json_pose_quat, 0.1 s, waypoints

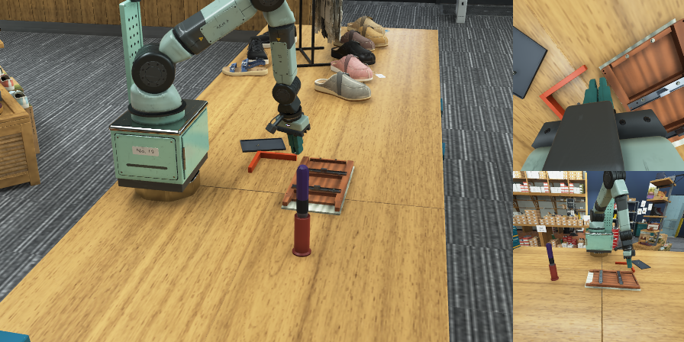R 354 229 60, 11 25 -96, 92 -40 0, 6. Camera 688 -1697 901, -21 88 -43, 97 23 -1
{"arm": {"position": [0.354, 0.229, 0.060], "rotation": [0.073, -0.828, -0.544, -0.114], "gripper": 0.006}}

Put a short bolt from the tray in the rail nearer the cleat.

{"arm": {"position": [0.378, 0.194, 0.063], "rotation": [0.038, -0.775, -0.629, -0.046], "gripper": 0.012}}
